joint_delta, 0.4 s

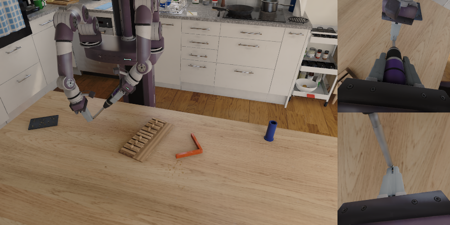R joints -12 53 23 79 34 33 52, 465 -37 86, -11 28 -95, 94 34 0, 2. L joints 9 12 58 94 84 44 24, 416 89 198, 24 -66 -71, -94 -34 0, 36. Torso joints 765. Base. Camera 1396 602 876, -79 -19 -58, -23 97 0

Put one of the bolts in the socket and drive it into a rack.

R498497499502499501504498 L501499500501500502499490 B500500500
